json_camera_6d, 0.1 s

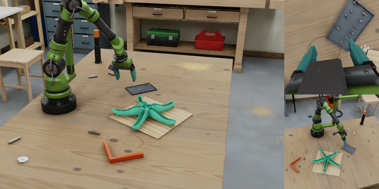R -85 -90 1864, 16 74 65, 93 11 -36, 84. Camera 809, -1 -90 -44
{"arm": {"position": [-0.085, -0.090, 1.864], "rotation": [0.334, -0.662, 0.671, 0.928, 0.108, -0.357], "gripper": 0.084}}

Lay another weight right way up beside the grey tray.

{"arm": {"position": [-0.105, -0.107, 1.904], "rotation": [0.400, -0.603, 0.690, 0.905, 0.142, -0.400], "gripper": 0.084}}
